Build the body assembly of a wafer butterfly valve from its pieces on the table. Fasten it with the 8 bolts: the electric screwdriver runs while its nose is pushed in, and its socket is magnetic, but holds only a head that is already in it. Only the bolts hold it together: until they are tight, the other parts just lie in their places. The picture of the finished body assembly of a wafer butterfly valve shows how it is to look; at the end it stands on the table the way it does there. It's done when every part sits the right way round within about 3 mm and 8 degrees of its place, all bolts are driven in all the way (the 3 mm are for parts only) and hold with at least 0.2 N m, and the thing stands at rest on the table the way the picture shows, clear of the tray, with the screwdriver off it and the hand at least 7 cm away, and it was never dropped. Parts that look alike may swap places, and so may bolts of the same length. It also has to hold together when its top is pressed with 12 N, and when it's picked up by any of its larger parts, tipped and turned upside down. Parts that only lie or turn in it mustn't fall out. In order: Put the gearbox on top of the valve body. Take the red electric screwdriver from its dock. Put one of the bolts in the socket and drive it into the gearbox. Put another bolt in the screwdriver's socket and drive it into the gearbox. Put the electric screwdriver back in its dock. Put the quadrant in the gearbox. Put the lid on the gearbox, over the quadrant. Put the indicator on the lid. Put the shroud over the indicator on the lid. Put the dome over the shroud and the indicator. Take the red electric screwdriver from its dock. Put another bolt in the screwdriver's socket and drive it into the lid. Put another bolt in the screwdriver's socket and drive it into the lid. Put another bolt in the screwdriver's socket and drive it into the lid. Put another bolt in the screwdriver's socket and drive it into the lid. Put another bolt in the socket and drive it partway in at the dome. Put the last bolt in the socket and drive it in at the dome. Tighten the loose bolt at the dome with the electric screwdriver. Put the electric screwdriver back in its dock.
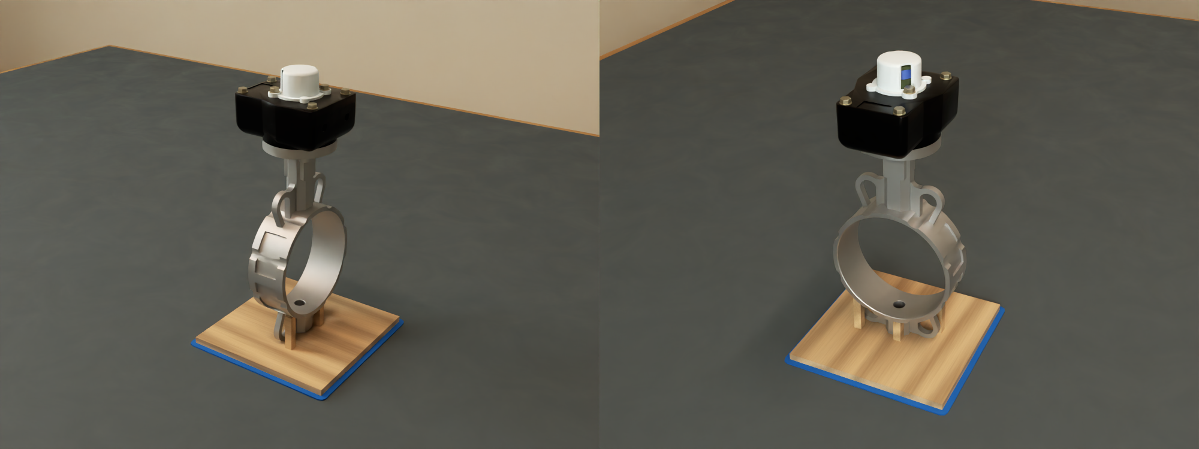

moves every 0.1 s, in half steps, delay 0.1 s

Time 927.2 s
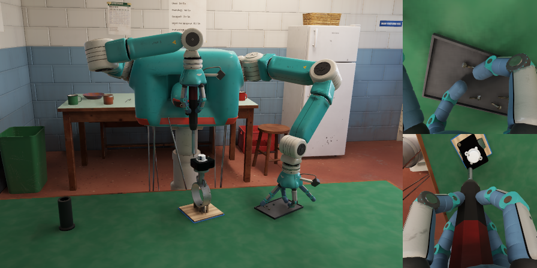C515 R493559532502600500431501427021t500483623i518500623m500517623r484500623e421519538 L576645538500600501520501402015t500514611i596500609m500486611r405500610e609536571

Ri469495479r530495480
Ri469495479r530495480
Ri469495479r530495480
Ri469495479r530495480
Ri469495479r530495480
Ri469495479r530495480
Ri469495479r530495480
Ri469495479r530495480
Ri469495479r530495480
Ri469495479r530495480
Ri469495479r530495480
Ri469495479r530495480
Ri469495479r530495480
Ri469495479r530495480
Ri469495479r530495480
Ri469495479r530495480
Ri469495479r530495480
Ri469495479r530495480
Ri469495479r530495480
Ri469495479r530495480
Ri469495479r530495480
Ri469495479r530495480
Ri469495479r530495480
